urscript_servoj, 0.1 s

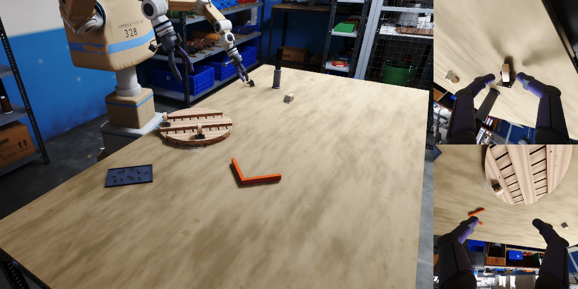R joints 130 40 -115 123 -71 0 80, 433 -270 262, 42 0 -91, 0 100 0, 99, tips 0 -58 146, 0 58 147. L joints 89 51 -121 88 -28 -13 70, 525 364 40, 50 -12 -86, -48 78 -39, 39, tips 0 28 146, 0 -27 146. Torso joints 482. Base. Camera 859 -1273 606, -25 82 -51, 96 29 0
servoj([2.2766, 0.7031, -2.0120, 2.1479, -1.2370, 0.0044, 1.4013]) # right
rq_move(55) # right
set_thumb([0.000, -0.058, 0.146]) # right
set_index([0.000, 0.058, 0.147]) # right
servoj([1.5615, 0.8912, -2.1138, 1.5381, -0.4908, -0.2189, 1.2271]) # left
rq_move(177) # left
set_thumb([0.000, 0.028, 0.146]) # left
set_index([0.000, -0.027, 0.146]) # left
set_torso([0.482])
set_base([0.000, 0.000, 0.0000])

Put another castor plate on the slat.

rq_move(54) # right
servoj([1.5492, 0.8829, -2.1129, 1.5250, -0.4804, -0.2199, 1.2240]) # left
set_index([0.000, -0.028, 0.146]) # left
set_base([0.000, 0.000, -0.0001])
